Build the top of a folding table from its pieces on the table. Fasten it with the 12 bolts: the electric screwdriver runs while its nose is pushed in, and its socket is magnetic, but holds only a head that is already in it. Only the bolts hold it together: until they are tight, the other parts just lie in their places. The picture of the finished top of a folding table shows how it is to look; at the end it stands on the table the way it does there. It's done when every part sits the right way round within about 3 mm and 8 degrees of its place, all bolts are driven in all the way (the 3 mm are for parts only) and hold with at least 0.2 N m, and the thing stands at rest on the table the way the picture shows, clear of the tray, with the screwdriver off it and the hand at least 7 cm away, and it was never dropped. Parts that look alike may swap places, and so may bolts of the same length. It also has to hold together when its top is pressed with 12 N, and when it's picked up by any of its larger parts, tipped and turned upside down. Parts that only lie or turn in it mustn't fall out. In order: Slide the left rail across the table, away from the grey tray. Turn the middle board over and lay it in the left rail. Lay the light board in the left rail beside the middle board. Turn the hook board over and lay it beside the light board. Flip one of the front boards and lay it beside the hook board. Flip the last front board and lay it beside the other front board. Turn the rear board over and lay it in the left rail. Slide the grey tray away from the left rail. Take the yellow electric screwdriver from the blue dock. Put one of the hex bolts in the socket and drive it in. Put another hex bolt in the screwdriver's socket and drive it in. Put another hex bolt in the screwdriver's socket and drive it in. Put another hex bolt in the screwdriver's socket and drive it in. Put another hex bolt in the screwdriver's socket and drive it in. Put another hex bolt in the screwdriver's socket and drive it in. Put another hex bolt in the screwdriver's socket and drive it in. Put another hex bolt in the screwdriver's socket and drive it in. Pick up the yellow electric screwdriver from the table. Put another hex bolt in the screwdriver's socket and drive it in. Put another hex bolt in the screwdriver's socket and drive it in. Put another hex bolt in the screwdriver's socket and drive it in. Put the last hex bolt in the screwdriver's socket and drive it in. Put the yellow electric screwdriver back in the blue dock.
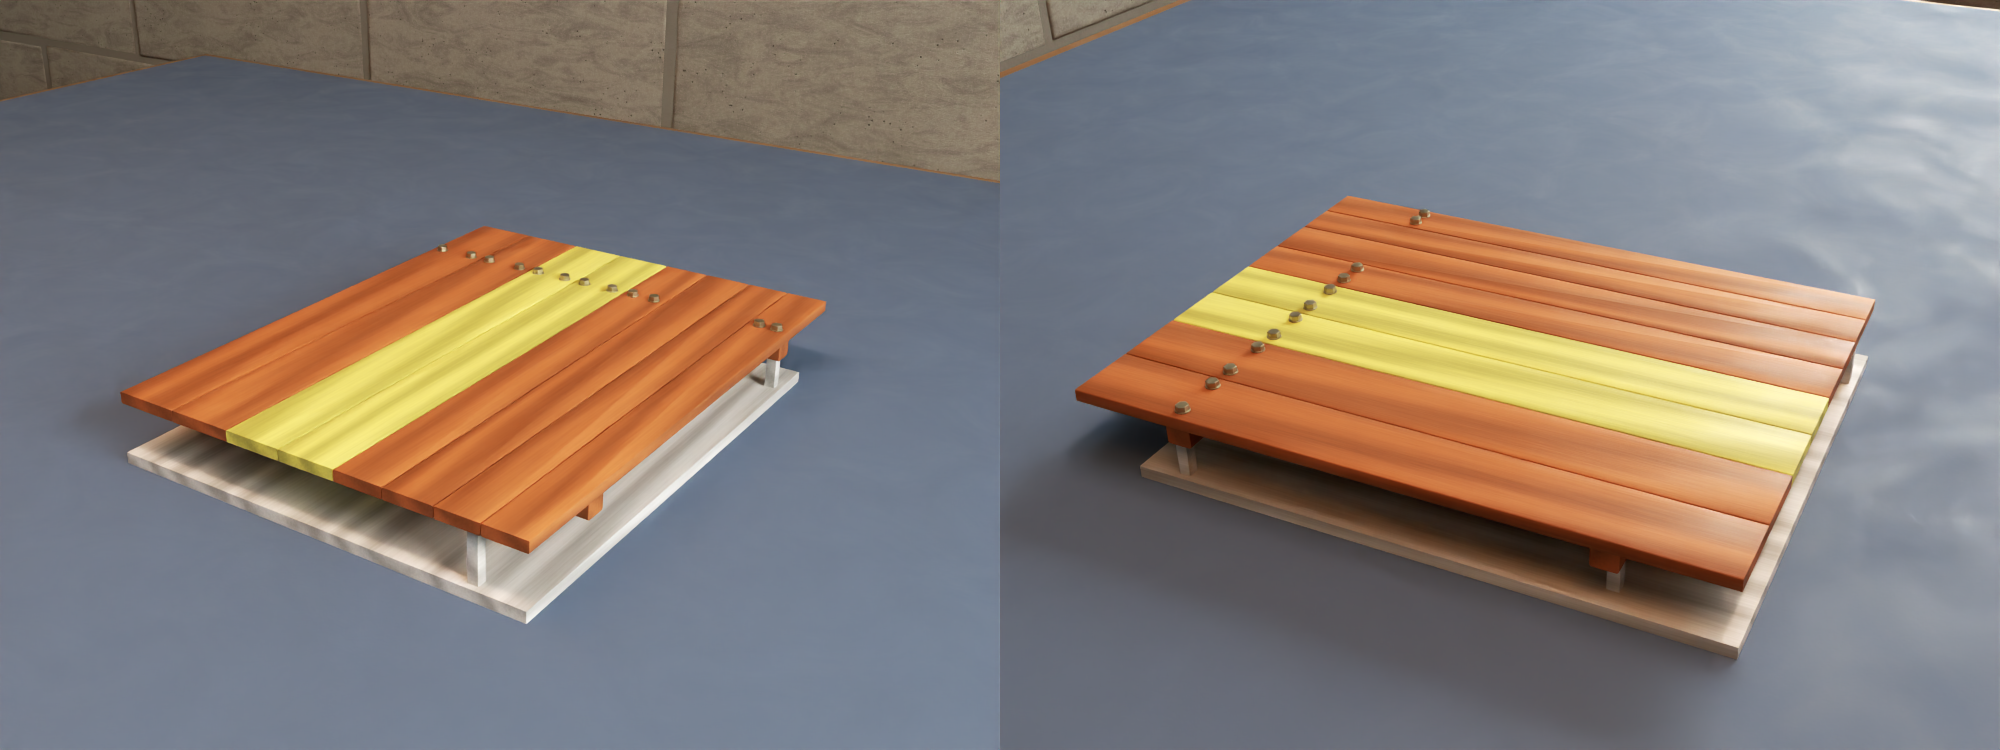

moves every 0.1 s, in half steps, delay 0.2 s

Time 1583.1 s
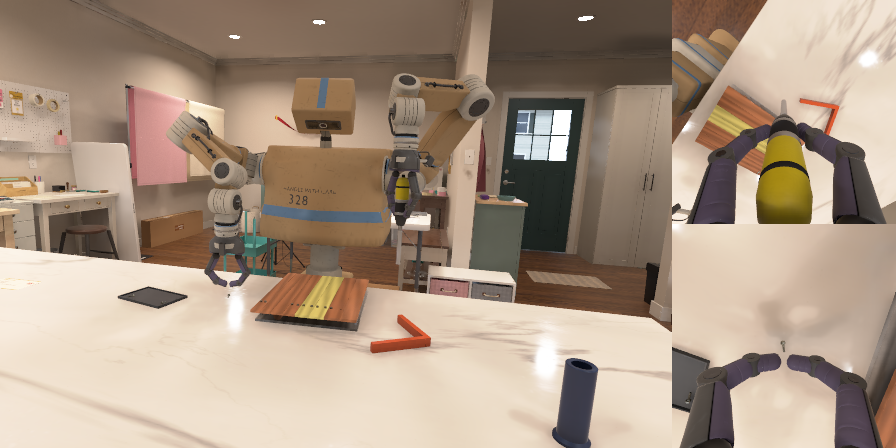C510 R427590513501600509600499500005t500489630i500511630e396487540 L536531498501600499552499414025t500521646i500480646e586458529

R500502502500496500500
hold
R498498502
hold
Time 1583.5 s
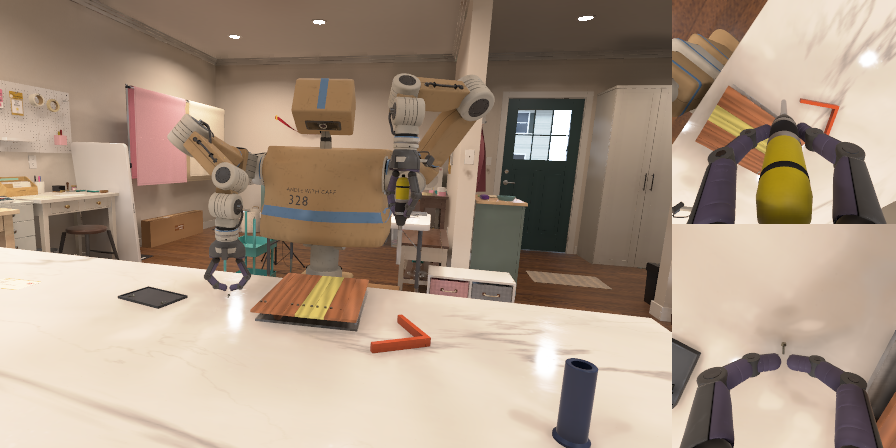C510 R427592513500600510599499510005t500489630i500511630e397489539 L536531498501600499552499414025t500521646i500480646e585458529

hold
hold
Lt500477490
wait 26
R500506502
R500514504
R498518504500498500500
R498516502
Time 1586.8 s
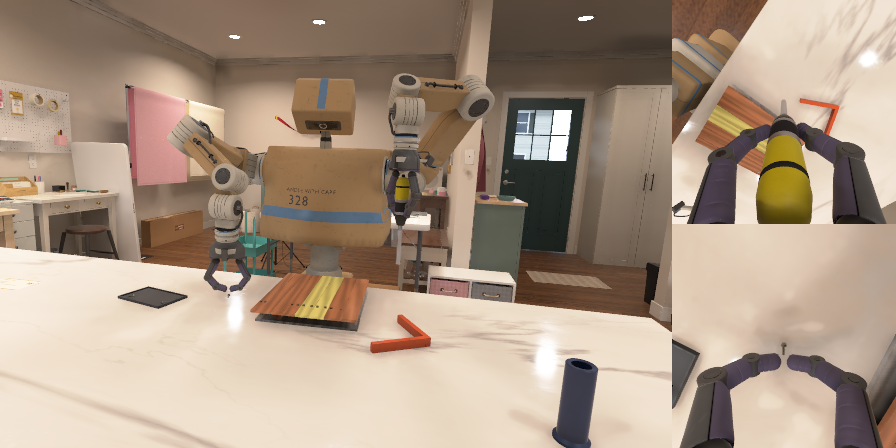C510 R427592513500600510600499510005t500489630i500511630e397490539 L536531498501600499552499414025t500521646i500479646e585458529

R498512502
R500508502
R500504502
hold
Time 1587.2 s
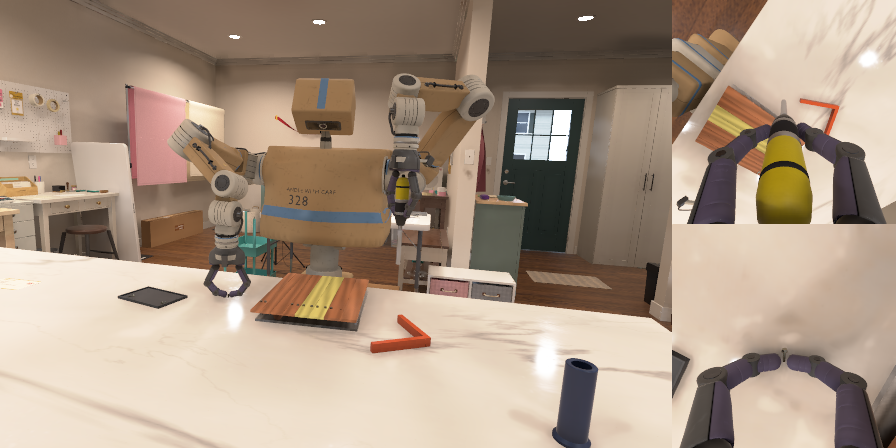C510 R427597513500600510599499511005t500489630i500511630e397493538 L536531498501600499552499414025t500521646i500479646e585459529

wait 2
R500502502t500502499i500497498
R500504502t500504498i500494497
Rt500505498i500493497e496516496
R500504504
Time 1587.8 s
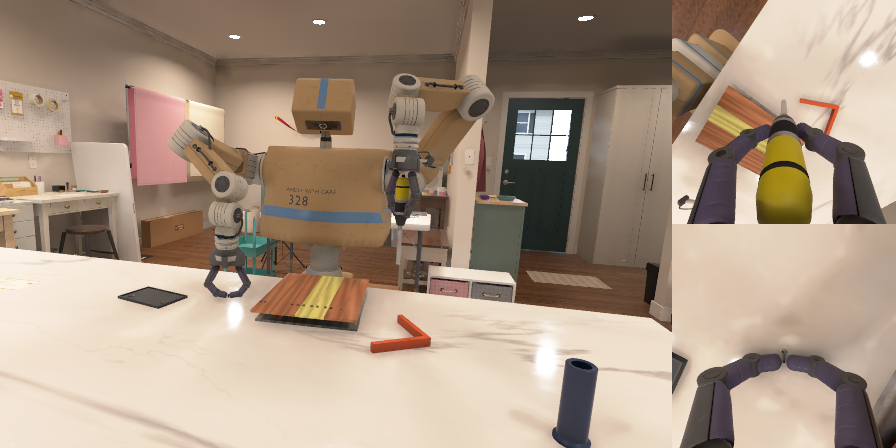C510 R427597513500600510599499511003t500490629i500509629e397493537 L536531498501600499552499414025t500521646i500479646e585459529

Ri500496498
R498502504
hold
Rt500503500
hold
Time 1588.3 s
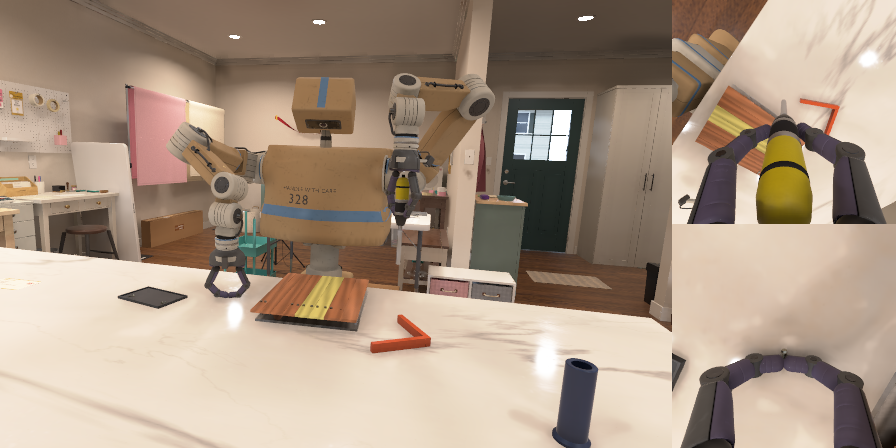C510 R427598513500600509599499511000t500492627i500507628e397495537 L536531498501600499552499414025t500521646i500479646e586458529

hold
Ri500495498
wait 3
R500500504t500502500
R500496504t500501500i500496499
R500492504i500497499
R498488504
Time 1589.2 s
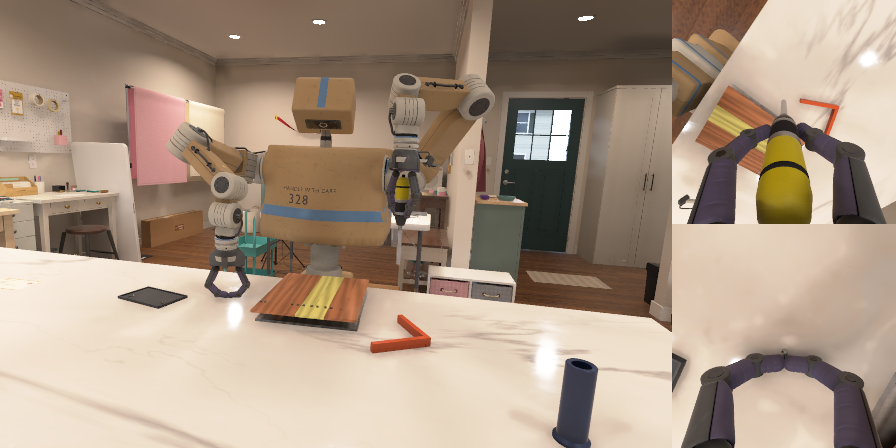C510 R427597513500600509599499511000t500493628i500507629e396495537 L536531498501600499552499414025t500521646i500479646e586458529

R498486502t500502499i500496498
R500486502
R500490502
hold
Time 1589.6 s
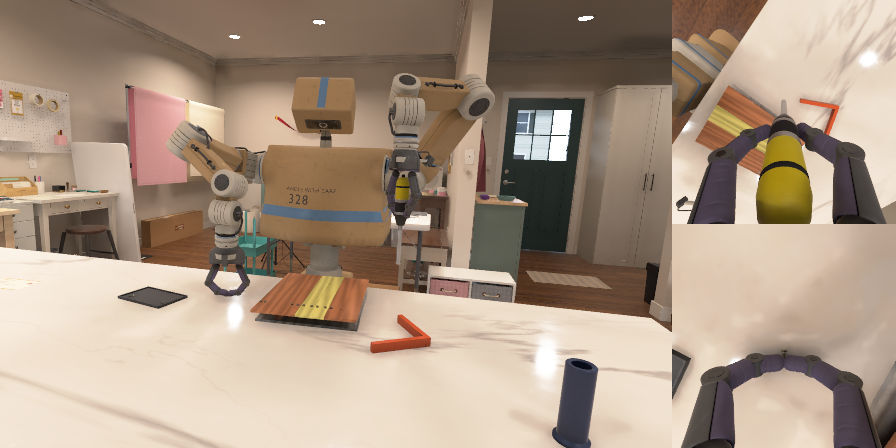C510 R427596513500600510599499511000t500493629i500507629e396494538 L536531498501600499552499414025t500521646i500479646e586458529

hold
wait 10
Rt500502500
hold
hold
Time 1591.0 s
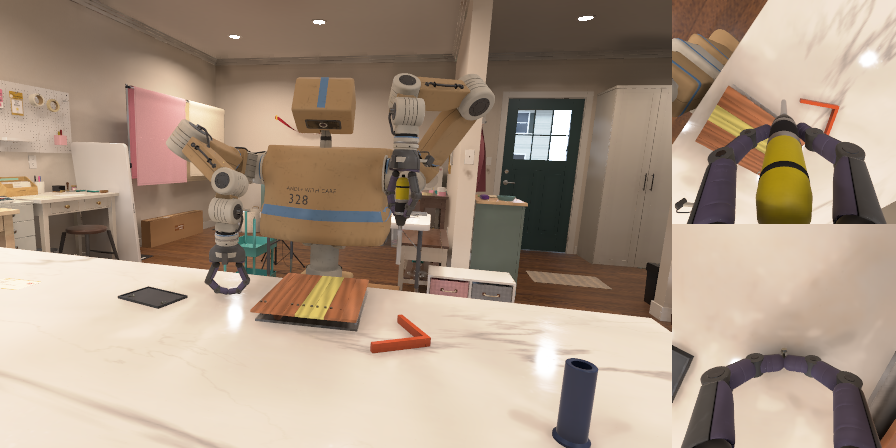C510 R428595513500600510599499511000t500493629i500507629e396493538 L536531498501600499552499414025t500521646i500479646e586458529

R498492504500506500500t500502499 L496496502
R494484504500514500500 L492496503
R490472503500528500500 L484496503
R482458503500544500500 L474496504
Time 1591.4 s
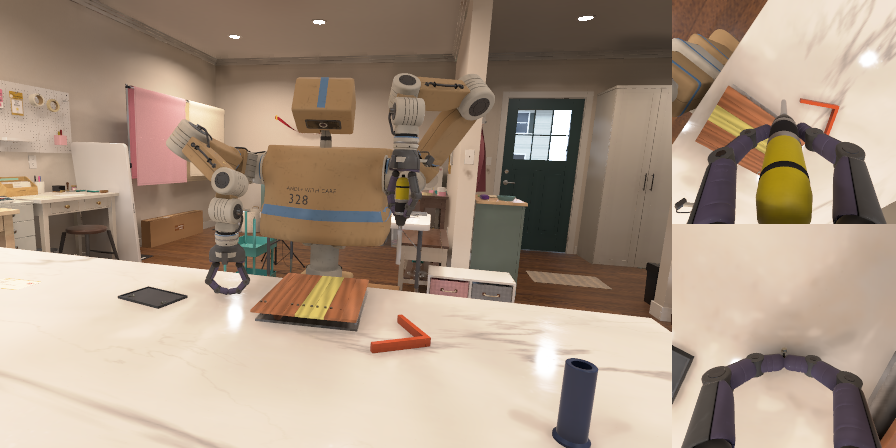C510 R427594513500600510600499509000t500493629i500507630e396493538 L536531498501600499552499414025t500521646i500479646e585458529

R471448508500560500500 L466496503
R459444511500574500500 L458496501
R445448512500584500500 L454496501
R433458515500586500500e436488551 L454496503
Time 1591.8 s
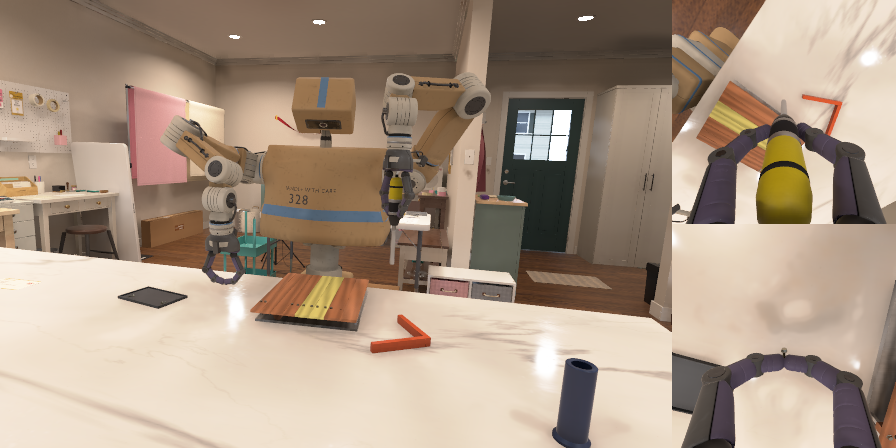C510 R423587514503600509598499478000t500493629i500507630e389489542 L531531497501600499552499414025t500521646i500479646e582457527

R423464518500588500500 L454496501
R419470520502586500500 L456496501
R419474520502586500500 L454496501
R419474522500586498500 L454496501
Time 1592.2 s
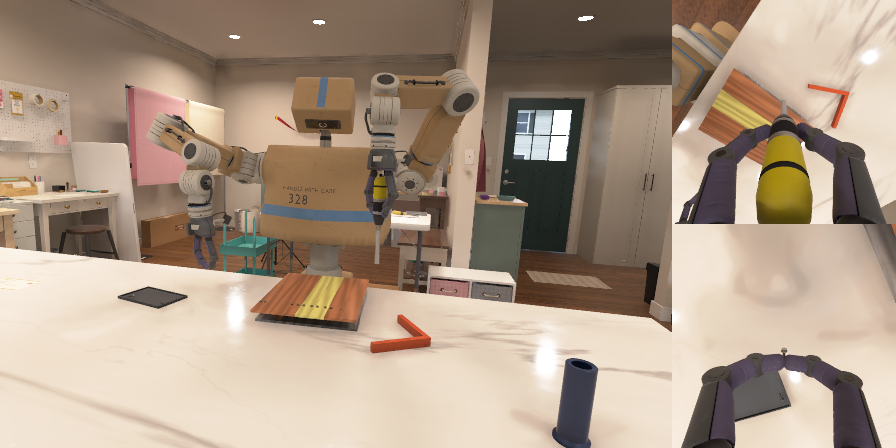C510 R411578517507600505571498430000t500493629i500507630e375487554 L522531497501600499552499414025t500521646i500479646e573456524

R424472530500582496500e448506576 L454496501
R429470539499576490500 L456496501
R435468549499568484500 L456498501
R446470556496558478500 L456498501
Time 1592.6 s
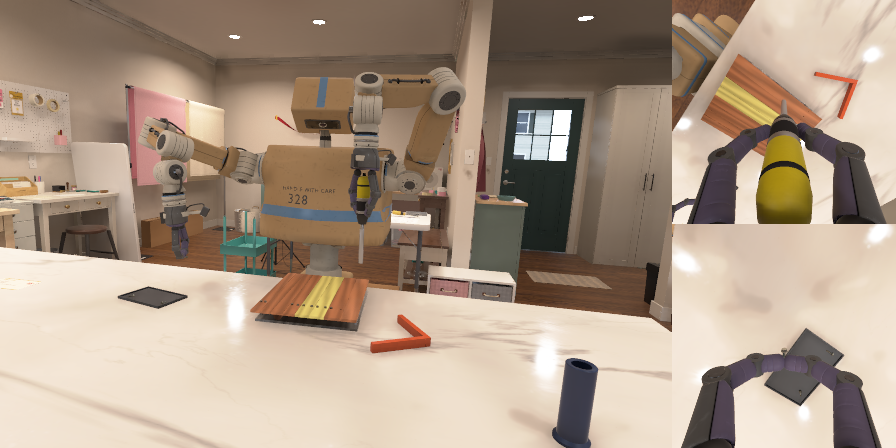C510 R392572524512599499508498400000t500493629i500507630e361488569 L511531497501600499552499414025t500521646i500479646e564456523

R456470555494550476500 L456496499
R468472553492538477500 L456496501
R478476548490530477500 L456498501
R485482541488522479500 L458498501e452500508
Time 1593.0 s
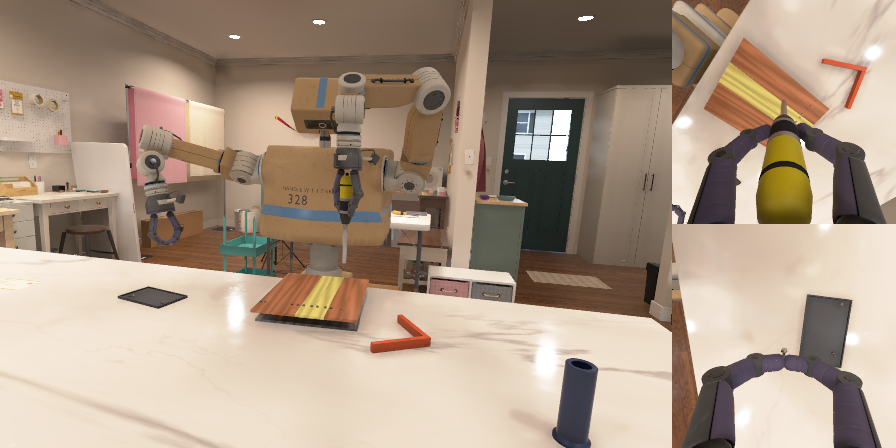C510 R381567534523597489467497406000t500493629i500507630e351496593 L502531497501600499552499414025t500521646i500480646e555456522

R496488532489516481500 L458496499
R504492524489512481500 L456496499
R511496517489506483500 L458498499
R519498511489502483500 L458498499
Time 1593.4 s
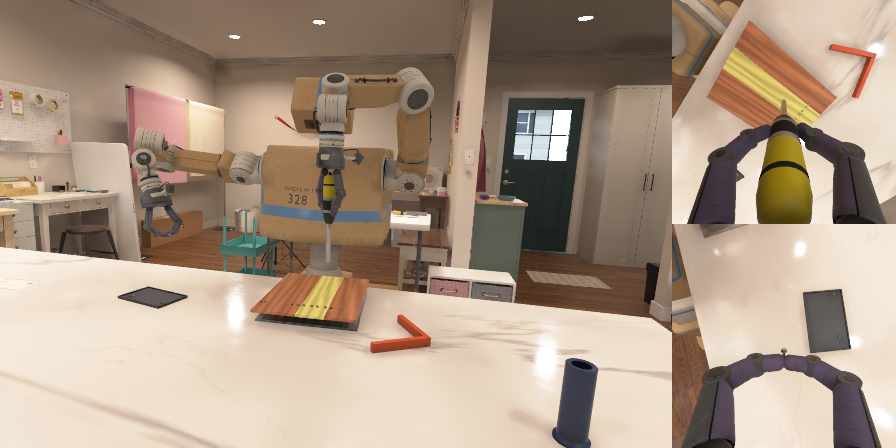C510 R377563544536589474446497416000t500493629i500507630e349507612 L491531496501600499552499414025t500521646i500480646e544457523

R526500504489500483500 L458496501
R532504500489498483500 L460496501
R538506493489496485500 L468496502
R543506487489496485500 L476496502
